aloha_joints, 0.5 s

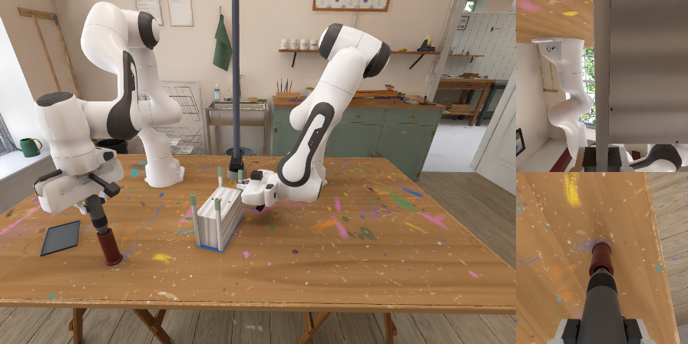R joints 21 3 -19 135 2 42 -68, 566 -338 210, 0 0 -100, 94 -35 0, 35. L joints -30 27 48 151 85 65 12, 332 48 144, -27 -96 -9, 96 -27 0, 8. Camera 1107 108 591, -89 0 -45, -1 100 1
[-0.518, 0.474, 0.843, 2.634, 1.479, 1.141, 0.202, 0.10, 0.370, 0.055, -0.328, 2.351, 0.033, 0.735, -1.194, 0.44]

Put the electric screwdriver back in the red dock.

[-0.517, 0.477, 0.842, 2.633, 1.479, 1.138, 0.199, 0.00, 0.369, 0.069, -0.326, 2.356, 0.039, 0.719, -1.198, 0.00]
